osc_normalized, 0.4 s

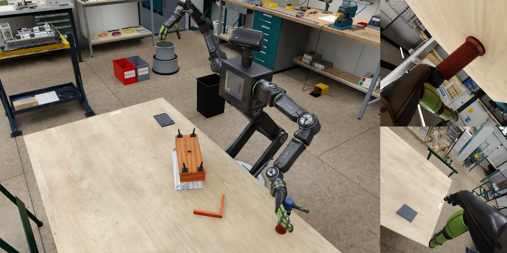R 307 -381 522, 0 0 -100, 100 0 0, 96, tips 15 -12 123, 21 106 124, 4 106 125, -13 107 122, -28 104 102. L 384 786 117, -18 98 -9, -97 -16 16, 96, tips 15 12 123, 21 -106 124, 4 -106 125, -12 -107 122, -28 -104 102. Base. Camera 1193 1204 1103, -45 -69 -56, -84 54 2

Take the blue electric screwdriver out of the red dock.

[0.000, 0.000, 0.000, 0.000, 0.000, 0.000, -1.00, 0.000, 0.000, 0.000, 0.000, 0.000, 0.000, 0.000, 0.000, 0.000, 0.000, 0.000, 0.000, 0.000, 0.000, 0.000, 0.000, 0.000, 0.000, 0.000, 0.000, 0.000, -0.71, 0.000, 0.000, 0.000, -0.032, 0.000, -0.001, 0.000, 0.316, -0.124, 0.001, 0.271, -0.050, 0.015, 0.180, 0.041, 0.000, 0.000, 0.000]
